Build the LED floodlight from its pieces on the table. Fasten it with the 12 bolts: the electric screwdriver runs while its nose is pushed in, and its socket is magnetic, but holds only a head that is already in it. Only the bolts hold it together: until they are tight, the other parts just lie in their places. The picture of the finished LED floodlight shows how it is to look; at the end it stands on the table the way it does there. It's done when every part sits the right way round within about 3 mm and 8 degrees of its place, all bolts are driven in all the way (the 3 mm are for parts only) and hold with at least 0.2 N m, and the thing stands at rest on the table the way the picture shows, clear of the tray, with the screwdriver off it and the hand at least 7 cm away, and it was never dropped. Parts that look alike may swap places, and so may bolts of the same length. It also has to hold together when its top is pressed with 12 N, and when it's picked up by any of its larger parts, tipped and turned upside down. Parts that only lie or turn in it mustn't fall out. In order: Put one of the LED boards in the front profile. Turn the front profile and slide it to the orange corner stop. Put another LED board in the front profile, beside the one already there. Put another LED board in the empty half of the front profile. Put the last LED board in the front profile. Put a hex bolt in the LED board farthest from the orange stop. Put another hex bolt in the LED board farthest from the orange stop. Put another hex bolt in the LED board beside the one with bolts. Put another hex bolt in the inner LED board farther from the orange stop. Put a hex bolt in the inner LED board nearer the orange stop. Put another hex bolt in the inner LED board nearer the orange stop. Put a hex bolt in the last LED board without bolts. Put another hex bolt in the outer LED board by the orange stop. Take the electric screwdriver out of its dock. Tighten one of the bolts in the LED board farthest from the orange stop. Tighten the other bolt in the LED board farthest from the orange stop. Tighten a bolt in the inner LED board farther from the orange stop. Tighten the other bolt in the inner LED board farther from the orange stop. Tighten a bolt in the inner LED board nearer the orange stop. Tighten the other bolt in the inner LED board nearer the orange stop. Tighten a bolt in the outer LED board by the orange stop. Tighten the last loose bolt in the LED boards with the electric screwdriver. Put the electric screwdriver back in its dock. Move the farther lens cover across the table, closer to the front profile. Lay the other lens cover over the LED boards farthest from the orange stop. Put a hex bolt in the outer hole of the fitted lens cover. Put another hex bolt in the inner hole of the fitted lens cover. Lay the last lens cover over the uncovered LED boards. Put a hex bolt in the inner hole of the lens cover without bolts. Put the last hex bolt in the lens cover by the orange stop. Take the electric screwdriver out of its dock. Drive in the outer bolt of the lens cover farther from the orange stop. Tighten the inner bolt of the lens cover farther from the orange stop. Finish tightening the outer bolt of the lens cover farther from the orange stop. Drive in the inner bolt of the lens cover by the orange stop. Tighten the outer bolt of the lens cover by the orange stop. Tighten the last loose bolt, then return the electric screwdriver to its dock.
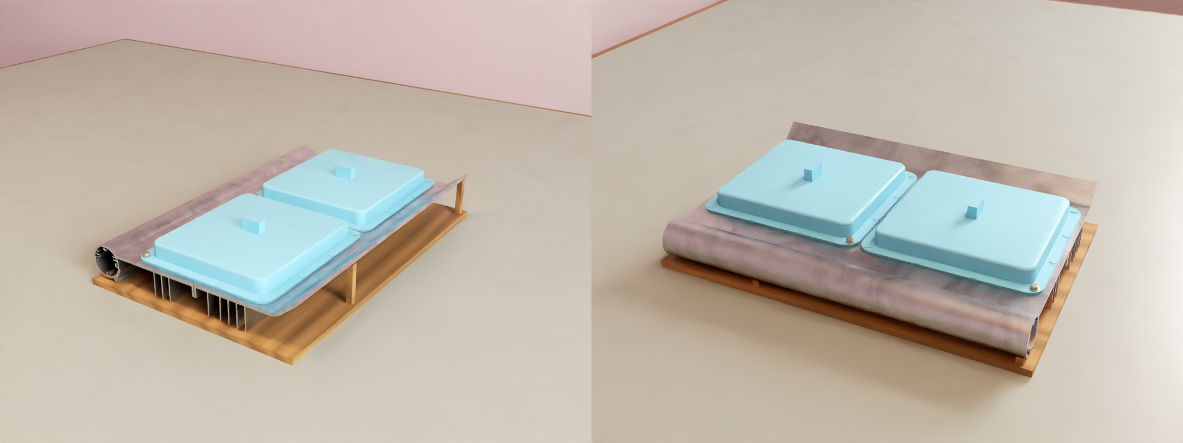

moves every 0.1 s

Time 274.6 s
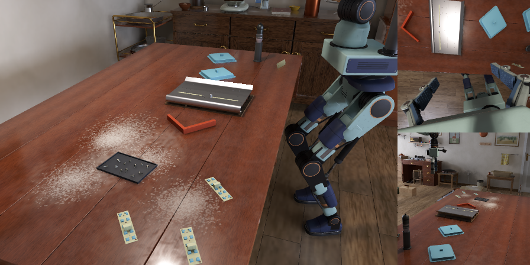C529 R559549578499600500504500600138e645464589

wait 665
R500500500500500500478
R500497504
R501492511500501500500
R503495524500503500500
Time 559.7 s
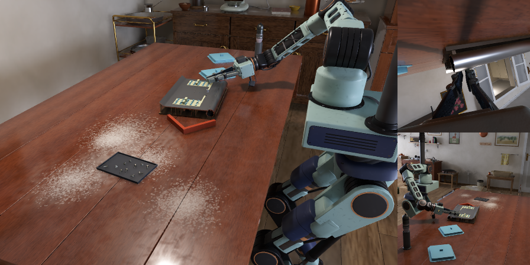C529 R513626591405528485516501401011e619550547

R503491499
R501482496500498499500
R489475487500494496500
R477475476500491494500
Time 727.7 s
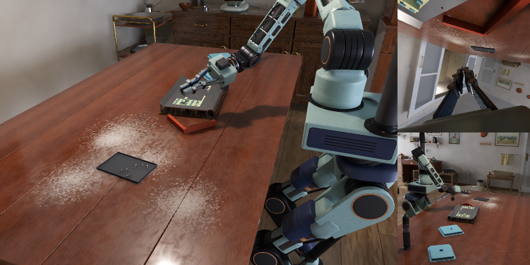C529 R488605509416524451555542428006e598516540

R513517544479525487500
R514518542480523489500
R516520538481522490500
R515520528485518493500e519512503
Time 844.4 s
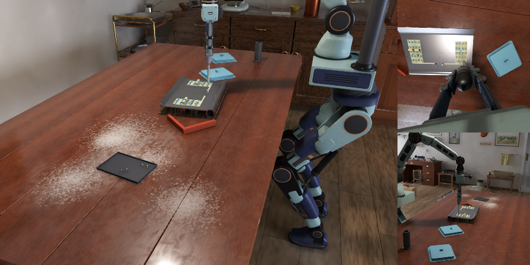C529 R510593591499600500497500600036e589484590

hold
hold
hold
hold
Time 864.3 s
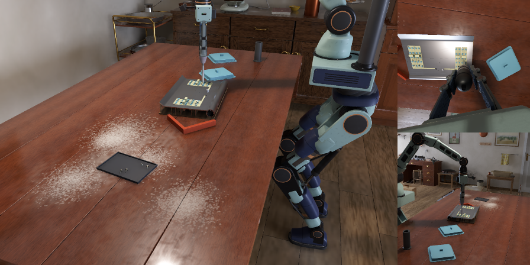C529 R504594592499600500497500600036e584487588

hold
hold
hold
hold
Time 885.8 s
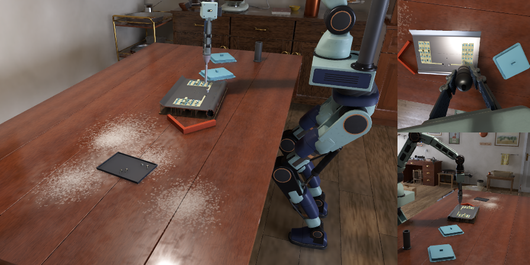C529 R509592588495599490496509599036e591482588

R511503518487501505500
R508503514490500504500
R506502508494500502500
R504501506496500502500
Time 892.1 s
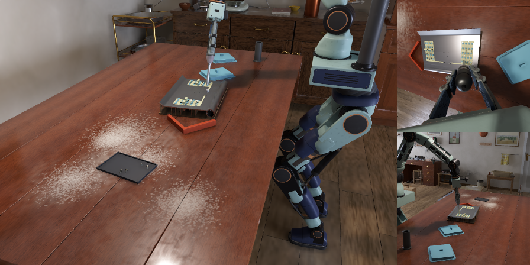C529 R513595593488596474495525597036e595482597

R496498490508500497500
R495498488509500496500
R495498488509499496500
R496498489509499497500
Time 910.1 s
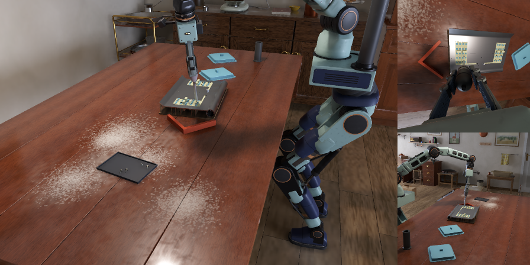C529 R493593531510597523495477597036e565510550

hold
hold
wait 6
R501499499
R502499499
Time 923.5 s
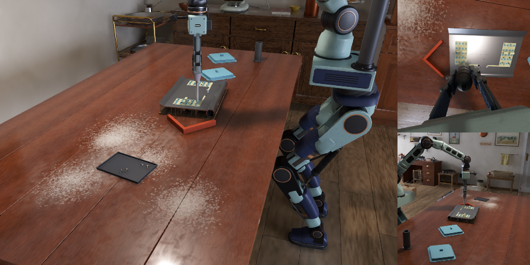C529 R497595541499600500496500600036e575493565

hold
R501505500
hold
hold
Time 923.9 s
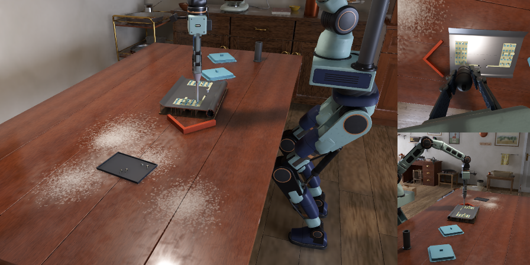C529 R497595541499600500495500600036e575493566

hold
R500505500
hold
hold
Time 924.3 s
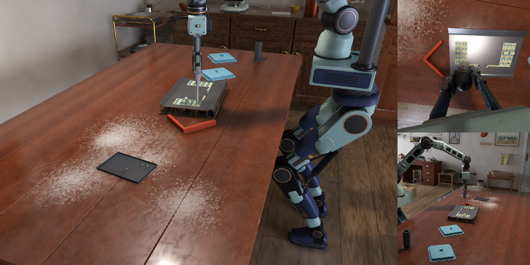C529 R497595541499600500496500600036e575494565

R501505500
hold
hold
hold
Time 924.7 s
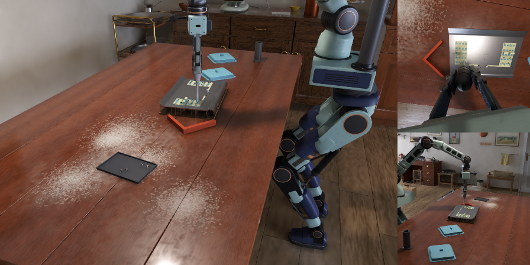C529 R497595541499600500496500600036e575493565

hold
hold
hold
hold
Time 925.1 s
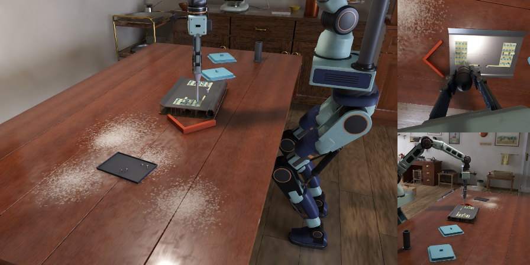C529 R497595541499600500496500600036e575493565

hold
hold
hold
R500501500
R500497500
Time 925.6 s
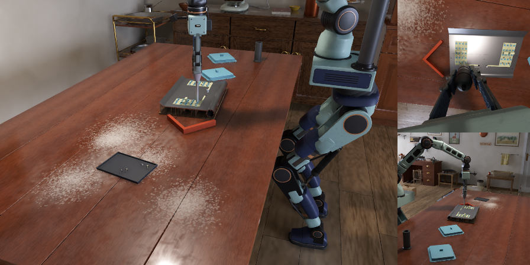C529 R497595541499600500496500600036e575493565

R500493500
R499490500
R494489500
R487494501
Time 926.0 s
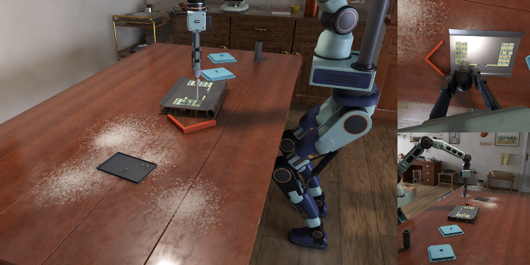C529 R496592541500600499496501600036e575493566

R484498502
R485497502500501501500
R488497502
R491499501
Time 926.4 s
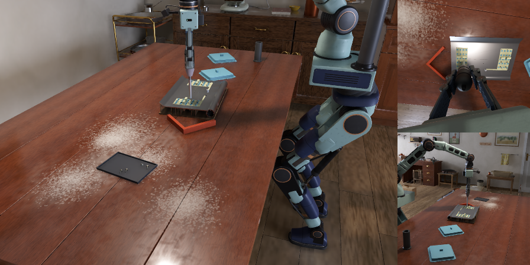C529 R490591542500600500497500600036e571497565

hold
hold
hold
hold
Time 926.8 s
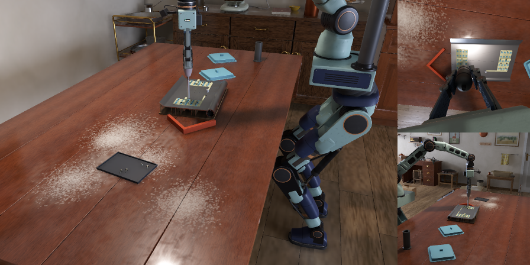C529 R488591542499600500497500600036e571498565

R500499500
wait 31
R501499500501500501500
R504500495504500502500
R508502489508500504500
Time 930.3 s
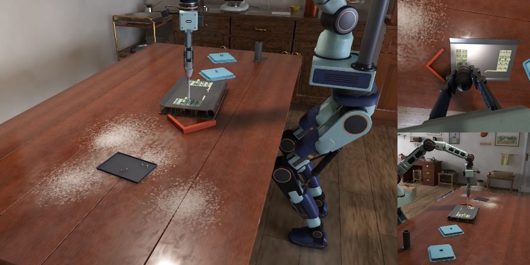C529 R489591541498600502497498600036e571497564

R512503484511500505500
R515503483513500506500
R512502485512500505500
R509501488509500504500
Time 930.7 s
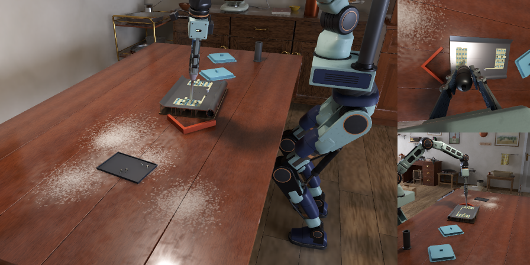C529 R494593533490597521498478598036e577495553

R506501492506500503500
R504500494504500502500
R502500497
R501500499501500500500
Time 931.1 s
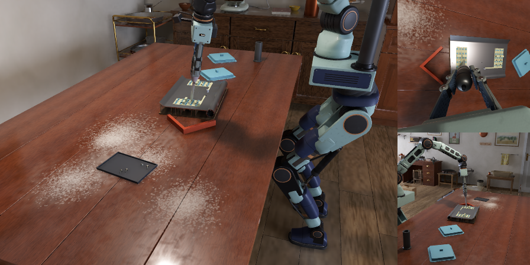C529 R496594531487596526498473596036e578495549

hold
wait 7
R499499501
hold
hold
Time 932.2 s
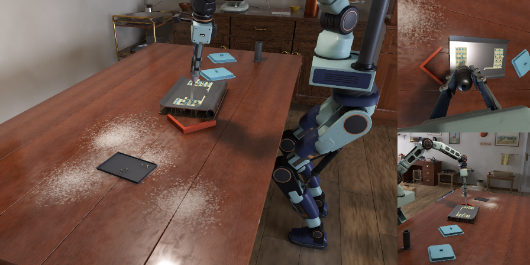C529 R496594532488596526498473596036e578496549

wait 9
R500500501
R500501501
R500501501
R500501500
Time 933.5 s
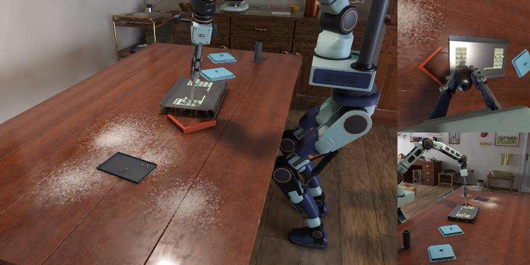C529 R496594532488596526498473596036e578496549

R500501500
R500501501
R500501501
R500501500
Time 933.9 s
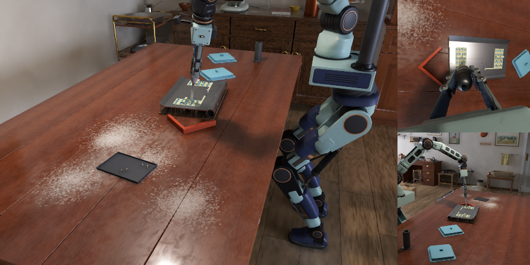C529 R495595532487596526498473596036e578496549

hold
R500502501
R500501501
hold
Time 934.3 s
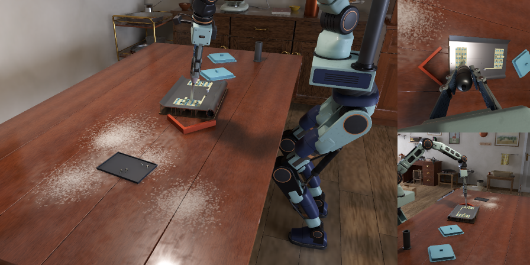C529 R495595532487596526498473596036e578496549

hold
hold
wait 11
R498500503498500499500
R496499508495500497500
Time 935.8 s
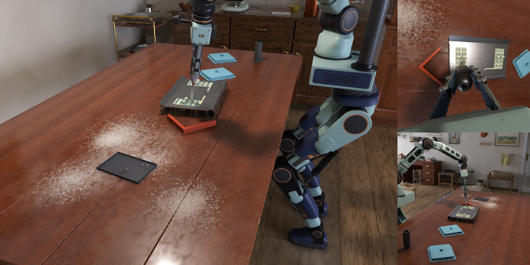C529 R495595533488596524498475597036e578496550

R495497511492501496500
R494497512491501496500
R495498512492500496500
R495498511492500496500
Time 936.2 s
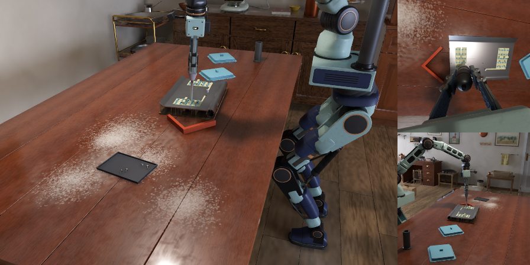C529 R493594538494599510497490599036e575495558

R495498511492500496500
R494498511492500495500
R496498508495500496500
R499498504498500499500
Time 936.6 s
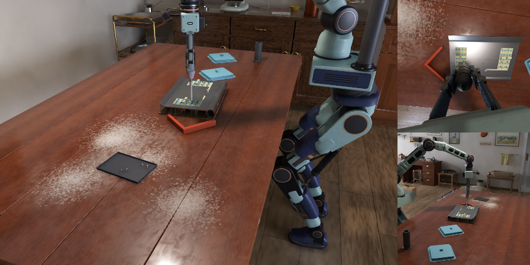C529 R491593542500600500497500600036e572497565

hold
hold
hold
hold
hold
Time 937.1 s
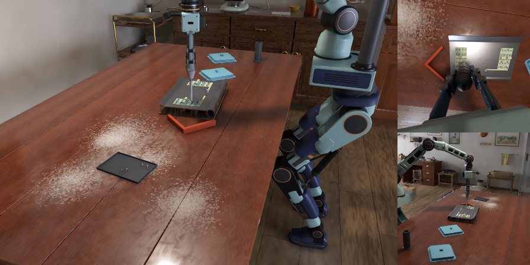C529 R491593542499600500497500600036e572496565

hold
hold
hold
hold
hold
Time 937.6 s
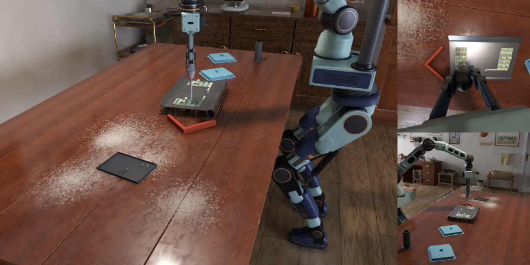C529 R491593542499600500497500600036e572496565

hold
hold
hold
hold
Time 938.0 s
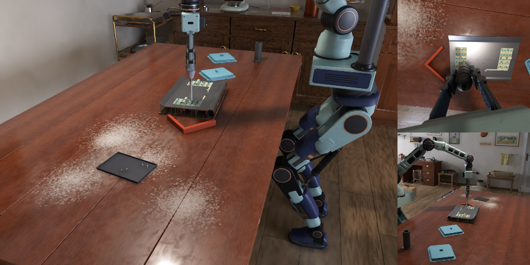C529 R491593542499600500497500600036e572496565

R500499500
hold
hold
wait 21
R500501501
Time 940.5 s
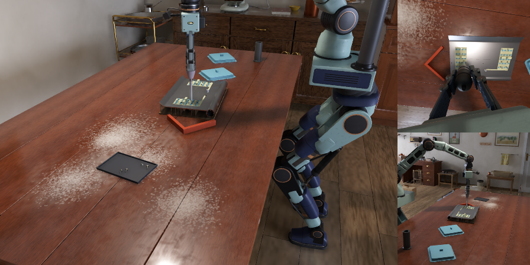C529 R491593542499600500497500600036e572497565

R500503501
R500505500
R500506500
hold
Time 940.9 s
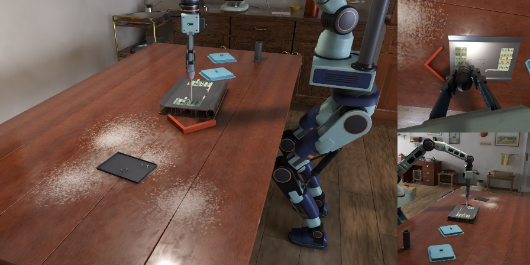C529 R491594542499600500497500600036e572497565

hold
R501505500
hold
hold
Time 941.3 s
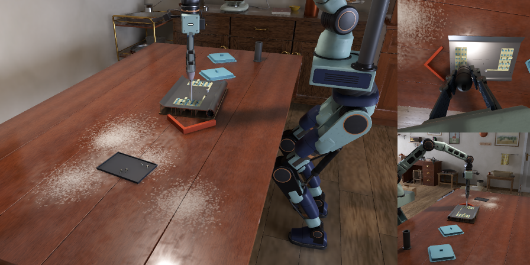C529 R491594542499600500497500600036e572497565

R500504501
R500505501
hold
hold
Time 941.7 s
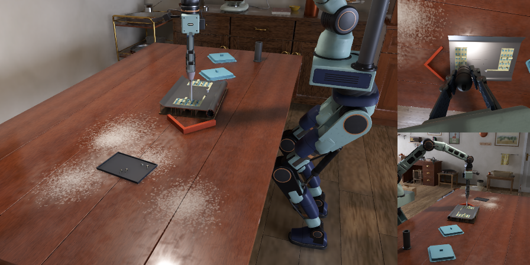C529 R491594542499600500497500600036e572497565

hold
R500505500
hold
hold
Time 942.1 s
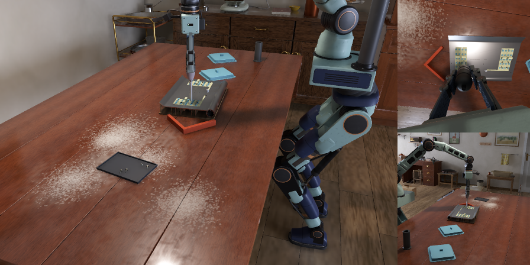C529 R491595542499600500497500600036e571497565

hold
hold
R501505501
hold
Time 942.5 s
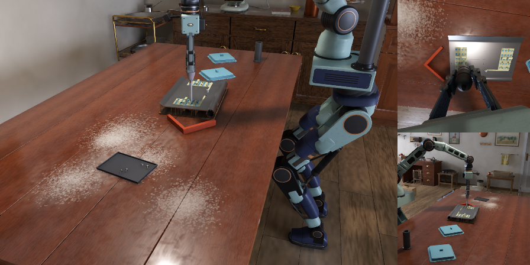C529 R491595542499600500497500600036e572497565

R500505500
R500505500
hold
hold
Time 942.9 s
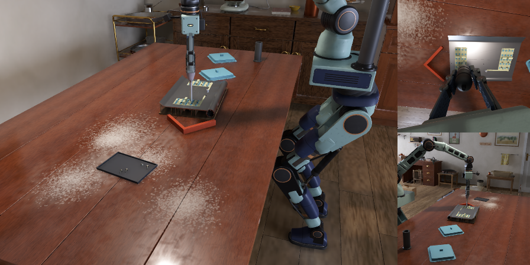C529 R491595542499600500497500600036e571497565

hold
hold
R500505500
hold
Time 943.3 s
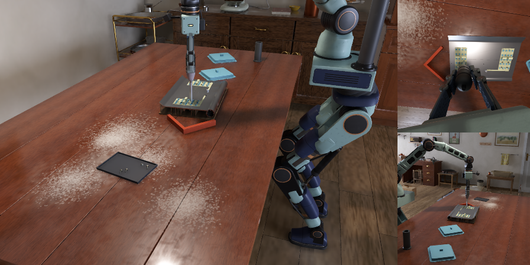C529 R491595542499600500497500600036e571497565

hold
hold
R501505501
hold
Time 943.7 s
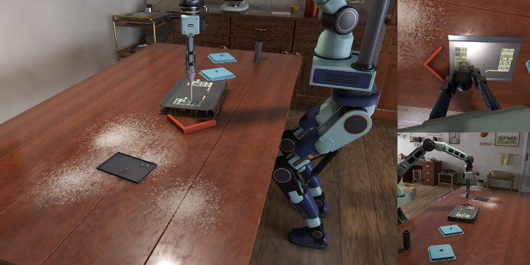C529 R491595542499600500496500600036e571497565

hold
R500505500
R500505500501500499500
hold
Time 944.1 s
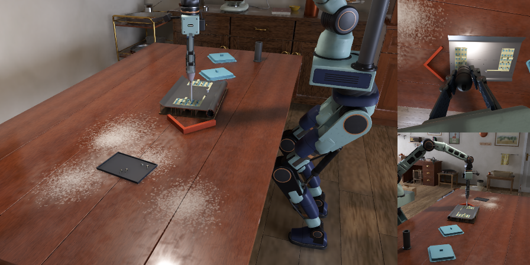C529 R491595542499600500497500600036e571498565

hold
hold
hold
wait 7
R501502501
